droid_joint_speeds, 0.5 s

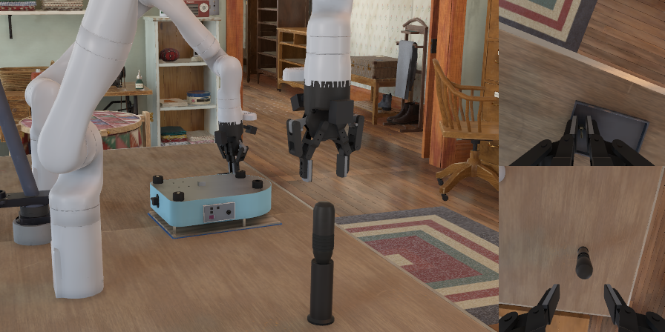R joints -38 24 -3 82 1 74 133, 442 -606 278, 0 0 -100, 99 14 0, 62. L joints -10 49 -3 86 6 40 -17, 617 419 32, 8 3 -100, 37 -93 0, 12. Camera -65 -1671 565, 32 92 -24, 94 -33 1

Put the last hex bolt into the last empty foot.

[0.00, 0.00, 0.00, 0.00, 0.00, 0.00, 0.00, 0.27, 0.00, 0.01, 0.00, 0.00, 0.00, -0.01, 0.00, 0.93]
